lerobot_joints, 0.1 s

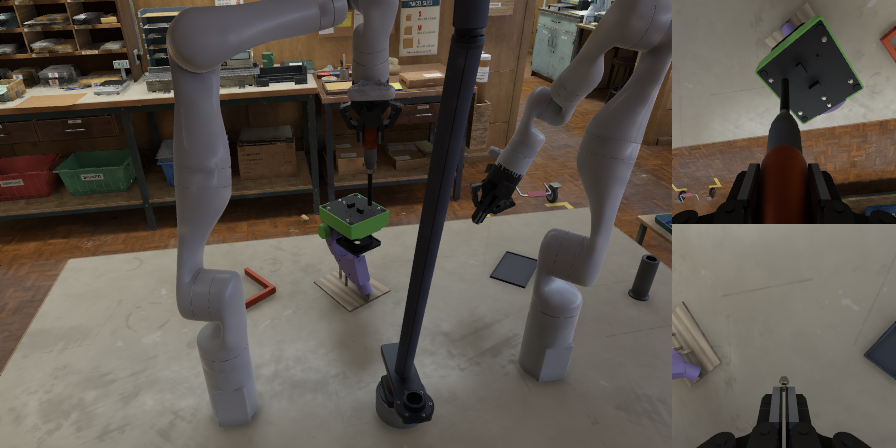R joints -47 19 -36 118 -17 48 14, 403 -311 192, 8 39 -92, -15 -90 -40, 2. L joints 17 18 -56 71 31 88 121, 381 -15 443, 33 -7 -94, 18 98 -1, 34. Camera -644 199 813, 86 -11 -50, -14 -99 -3
{"right_j1.pos": -46.9, "right_j2.pos": 18.7, "right_j3.pos": -36.3, "right_j4.pos": 118.2, "right_j5.pos": -17.3, "right_j6.pos": 48.0, "right_j7.pos": 14.4, "right_grip.pos": 2, "left_j1.pos": 17.2, "left_j2.pos": 17.9, "left_j3.pos": -56.4, "left_j4.pos": 71.4, "left_j5.pos": 31.4, "left_j6.pos": 87.7, "left_j7.pos": 121.1, "left_grip.pos": 40}

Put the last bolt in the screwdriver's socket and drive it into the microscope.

{"right_j1.pos": -50.4, "right_j2.pos": 16.5, "right_j3.pos": -41.4, "right_j4.pos": 118.7, "right_j5.pos": -19.1, "right_j6.pos": 50.0, "right_j7.pos": 27.2, "right_grip.pos": 0, "left_j1.pos": 17.3, "left_j2.pos": 18.0, "left_j3.pos": -56.3, "left_j4.pos": 71.5, "left_j5.pos": 31.4, "left_j6.pos": 87.6, "left_j7.pos": 121.0, "left_grip.pos": 0}
